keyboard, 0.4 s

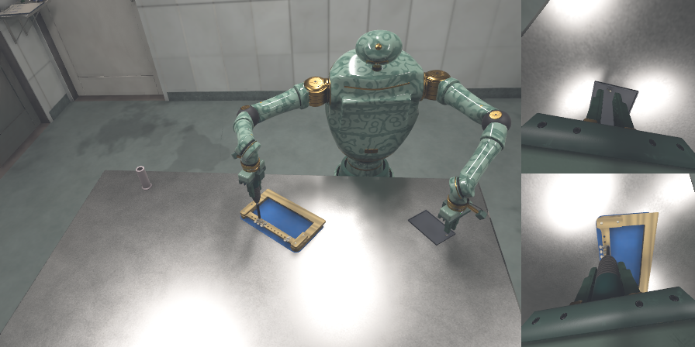R -138 1096 1134, 0 100 0, 55 -1 84, 35. L 567 1233 1000, 1 100 0, -87 1 -49, 18. Base. Camera 1282, -7 66 74, 99 11 0

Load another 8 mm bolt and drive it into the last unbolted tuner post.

R> d3 f2 w1 x10
